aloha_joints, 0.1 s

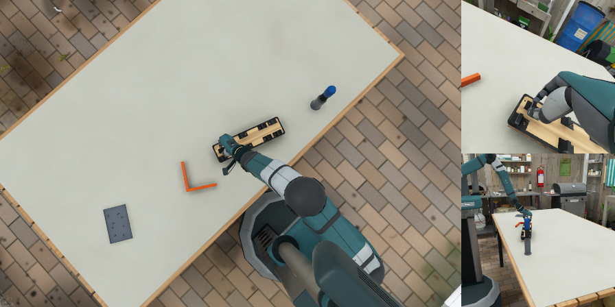R joints -89 54 106 -17 25, 38 575 81, -26 5 -96, 35 93 -4, 6, tips 16 32 124, 16 60 126, 7 45 63. Torso joints 710. Base. Camera -56 440 1386, 8 8 -99, 72 -70 1
[-1.559, 0.939, 1.856, -0.304, 0.444, 0.06, 0.016, 0.032, 0.124, 0.016, 0.060, 0.126, 0.007, 0.045, 0.063, 0.710, 0.000, 0.000, 0.000]

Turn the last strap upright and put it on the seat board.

[-1.563, 0.958, 1.829, -0.312, 0.442, 0.00, 0.016, 0.041, 0.121, 0.017, 0.049, 0.122, 0.007, 0.045, 0.063, 0.710, 0.000, 0.000, 0.000]
